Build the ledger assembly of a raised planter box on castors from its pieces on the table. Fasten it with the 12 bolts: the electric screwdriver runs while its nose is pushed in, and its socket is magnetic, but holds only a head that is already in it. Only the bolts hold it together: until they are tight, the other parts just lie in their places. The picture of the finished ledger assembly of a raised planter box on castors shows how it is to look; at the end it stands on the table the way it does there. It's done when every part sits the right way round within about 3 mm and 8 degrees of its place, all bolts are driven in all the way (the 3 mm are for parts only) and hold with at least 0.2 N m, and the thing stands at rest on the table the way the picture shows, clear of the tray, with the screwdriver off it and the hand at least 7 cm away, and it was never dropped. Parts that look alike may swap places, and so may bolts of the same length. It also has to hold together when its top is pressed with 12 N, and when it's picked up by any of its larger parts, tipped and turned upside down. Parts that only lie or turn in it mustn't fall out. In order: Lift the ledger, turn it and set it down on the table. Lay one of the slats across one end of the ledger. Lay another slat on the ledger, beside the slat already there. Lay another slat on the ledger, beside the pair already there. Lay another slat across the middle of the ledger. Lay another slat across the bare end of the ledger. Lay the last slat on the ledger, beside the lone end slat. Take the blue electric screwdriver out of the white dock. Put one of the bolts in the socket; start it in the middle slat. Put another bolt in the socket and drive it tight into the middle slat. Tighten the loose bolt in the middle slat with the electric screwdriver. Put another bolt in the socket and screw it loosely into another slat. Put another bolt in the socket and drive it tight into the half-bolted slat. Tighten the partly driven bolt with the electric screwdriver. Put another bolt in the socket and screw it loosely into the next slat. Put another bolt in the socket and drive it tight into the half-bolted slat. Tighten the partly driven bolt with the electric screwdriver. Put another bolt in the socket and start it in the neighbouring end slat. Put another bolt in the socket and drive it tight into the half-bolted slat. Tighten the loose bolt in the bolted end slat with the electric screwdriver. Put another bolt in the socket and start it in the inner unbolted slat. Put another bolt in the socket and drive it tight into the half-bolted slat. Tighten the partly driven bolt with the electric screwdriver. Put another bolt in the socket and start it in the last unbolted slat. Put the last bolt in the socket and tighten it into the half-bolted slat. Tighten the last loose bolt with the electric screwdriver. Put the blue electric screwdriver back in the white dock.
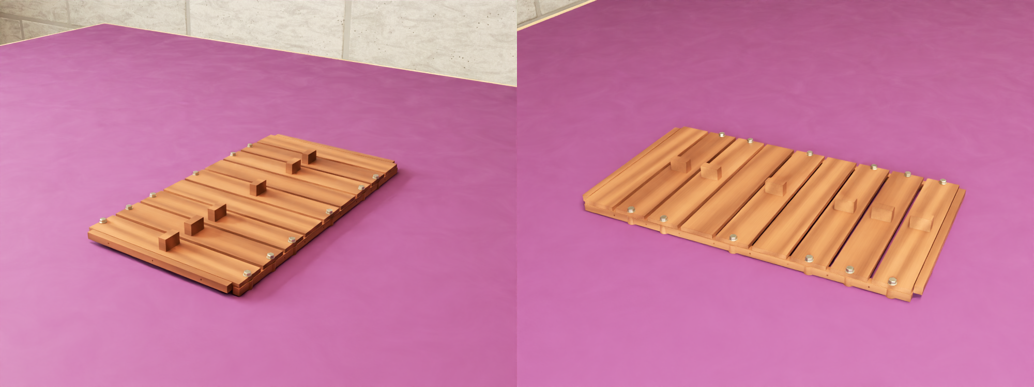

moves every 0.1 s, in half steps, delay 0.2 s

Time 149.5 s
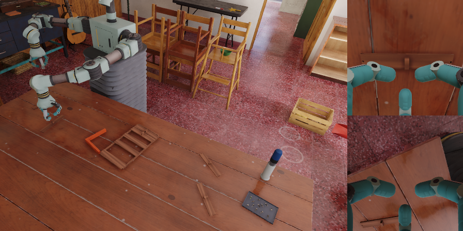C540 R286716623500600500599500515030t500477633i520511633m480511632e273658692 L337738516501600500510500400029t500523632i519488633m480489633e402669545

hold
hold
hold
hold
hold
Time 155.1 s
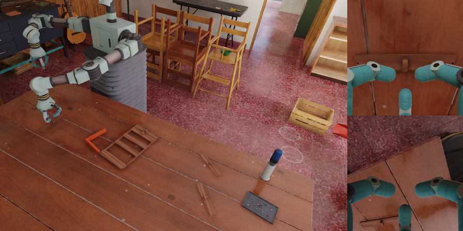C540 R286716623500600500599500515030t500477633i520511633m480511632e273658692 L337741516500600500509500400029t500523632i519488633m480489633e400671546

L504536501
L505530503t500499500
L505522503
L504512501i499501500
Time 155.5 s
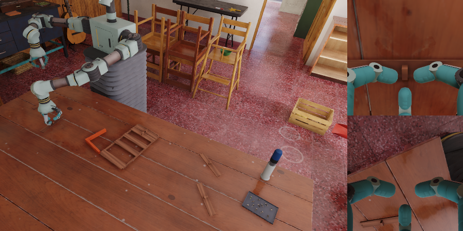C540 R286716623500600500599500515030t500477633i520511633m480511632e273658692 L336747516500600500509500400024t500521631i517490631m483490631e398675548

Lt500499500m501501500
hold
Lt500500501i501499501m499500501
Lt500497501i498501501m502501501
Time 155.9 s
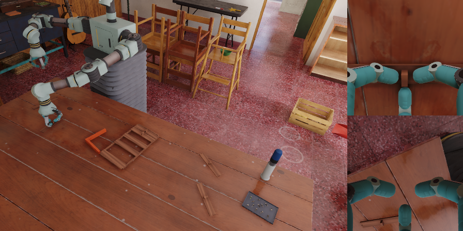C540 R286716623500600500599500515030t500477633i520511633m480511632e273658692 L336750516500600500509500400022t500520632i516491631m484491631e397677550

Lt500496501i497502501m503502501
Lt500495500m504502500
Lt500495500i496502500m504502500
Lt500496500i496502500m504502500
Lt500496500i496502500m504502500
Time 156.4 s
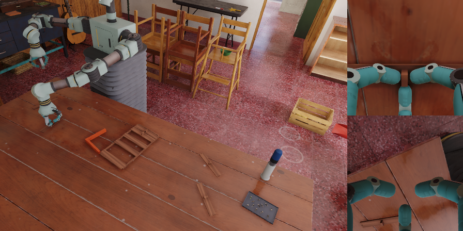C540 R286716623500600500599500515030t500477633i520511633m480511632e273658692 L336750516500600500509500400015t500515633i513492632m487492632e397677550

Lt500496500i496502500m504503500
Lt500500499i500501500m500501500
Lt500499498i498502498m502501498
L507498503
Lt500497499i497502498
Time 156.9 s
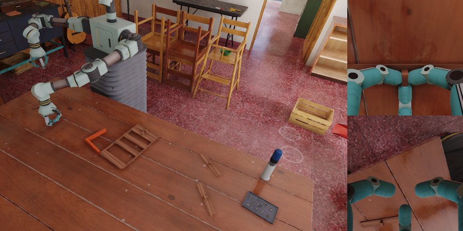C540 R286716623500600500599500515030t500477633i520511633m480511632e273658692 L336749516500600500509500400008t500512633i511493634m490494633e397676550

Lm502501499
hold
hold
Li497503498
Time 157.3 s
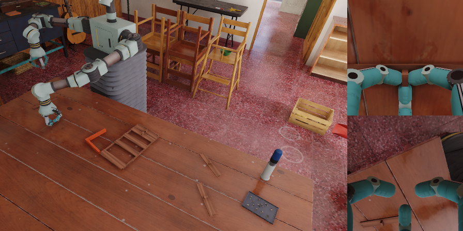C540 R286716623500600500599500515030t500477633i520511633m480511632e273658692 L337750516500600500509500400008t500512633i510494633m491494632e398677549

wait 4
L505496503
L505490503
L505480503
L509464503500498502500
L514452502
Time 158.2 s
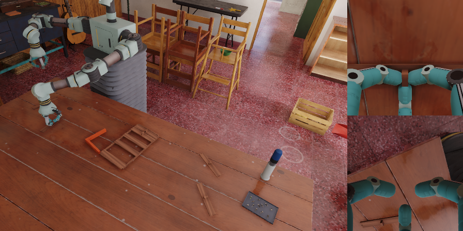C540 R286716623500600500599500515030t500477633i520511633m480511632e273658692 L337749516500600500509500400007t500512633i510493633m491495632e398676549

L530446497500492500500
L548450494500486500500
L575464488500478500500i497504497
L599476484500472500500
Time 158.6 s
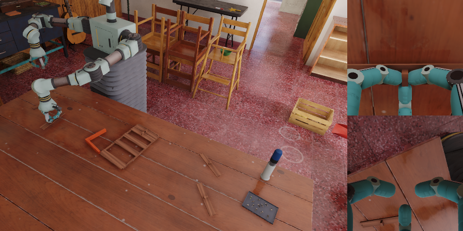C540 R286716623500600500599500515030t500477633i520511633m480511632e273658692 L339742516500600500512500401007t500512633i510493633m491495632e402673545

L614488481502468500500m501500500
L620492480502466500500
L622496480502464500500
L622494480500464500500
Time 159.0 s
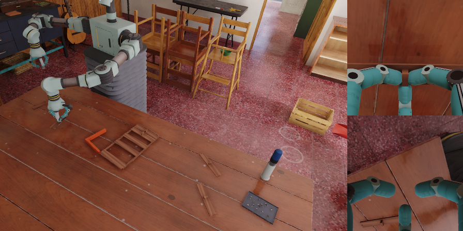C540 R286716623500600500599500515030t500477633i520511633m480511632e273658692 L355738513500600500528500404007t500512633i511494633m491494632e420671536

L622496480500464500500i497503497
L622496480500464500500
L622496480502464500500
L622496480502464500500
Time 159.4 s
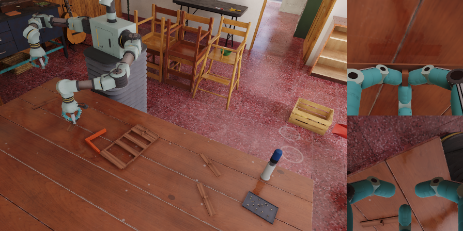C540 R286716623500600500599500515030t500477633i520511633m480511632e273658692 L376738509500600499548500412008t500512633i511494633m491494633e441671531

L622496478500464500500
L622498478500464500500
L622498478500464500500
L622498480502464500500
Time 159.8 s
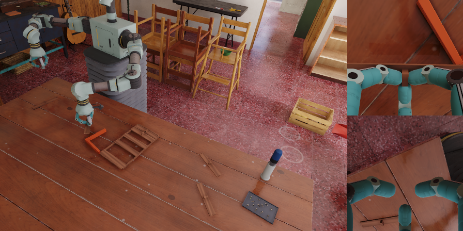C540 R286716623500600500599500515030t500477633i520511633m480511632e273658692 L396737505499600499566500425008t500512633i511494633m491494633e460671530

L622496480500464500500
L622496480500464500500
L620496478500466498500
L620496478500466500500
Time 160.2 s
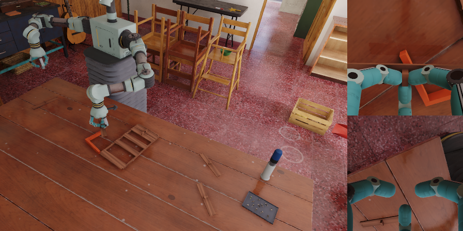C540 R287716623500600500599500515030t500477633i520511633m480511632e273658692 L417737501499600500581500441008t500512633i511494633m491494633e478671534

L620498478500464500500
L620498480500464500500
L620496478500464498500
L618496479500464498500
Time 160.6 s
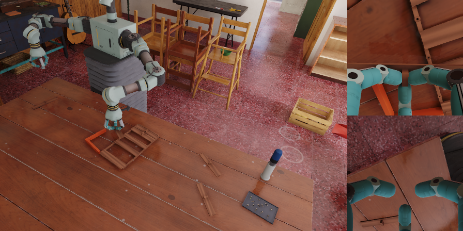C540 R287716623500600500599500515030t500477633i520511633m480511632e273658692 L438737497499600500591500459007t500512633i511494633m491494633e493669539

L614498479500466500500
L605504483500468500500
L585512486500474500500
L565518489500480500500
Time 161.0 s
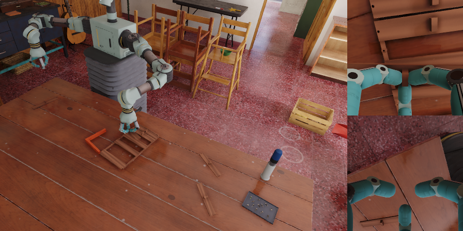C540 R287716623500600500599500515030t500477633i520511633m480511632e273658692 L458737493500600500598500479007t500512633i511494633m491494633e504667545

L538520496
L520520499
hold
hold
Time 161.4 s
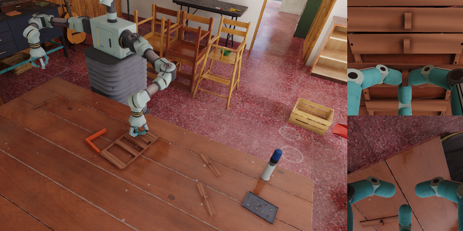C540 R287716622500600500599500515030t500477633i520511633m480511632e273658692 L469741491500600500599500490007t500512633i511494633m491494633e508667548

Lm500501500
L500498502
hold
hold
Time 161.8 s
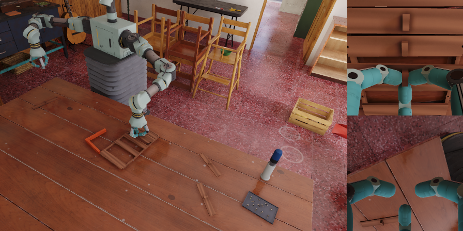C540 R287716622500600500599500515030t500477633i520511633m480511632e273658692 L469742491500600500600500490008t500512633i511494633m491494633e508667549

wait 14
Lm501500500
hold
hold
hold
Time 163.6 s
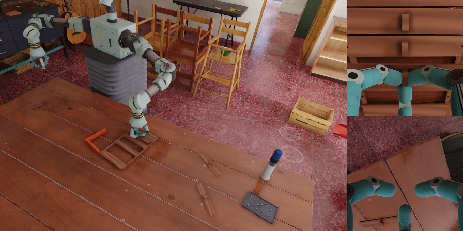C540 R287716622500600500599500515030t500477633i520511633m480511632e273658692 L469742491500600500599500490008t500512633i511494633m490494633e508668549

Li497503498
hold
hold
Lm501501499
hold
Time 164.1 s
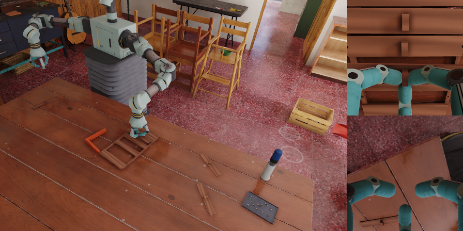C540 R287716622500600500599500515030t500477633i520511633m480511632e273658692 L469742491500600500599500490008t500512633i511494633m491494633e508668549

hold
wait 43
L500500502500498498500
L500508502501498496500
L500518502
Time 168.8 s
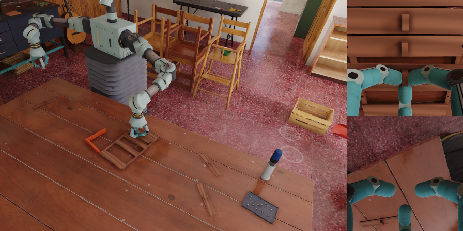C540 R287716622500600500599500515030t500477633i520511633m480511632e273658692 L469742491500600500599500490007t500512633i511494633m491494633e508667549

L500524502503500495500
L500524502501500496500
L500516502
L500508502
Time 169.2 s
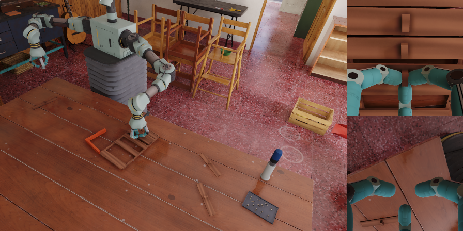C540 R287716622500600500599500515030t500477633i520511633m480511632e273658692 L470745491502600501600498491007t500512633i511494633m491494633e507669548

Lm501500500
Lt500499499i499501499
Lt500501500i501500500m500500499
Lt500502500i502499500m499499500
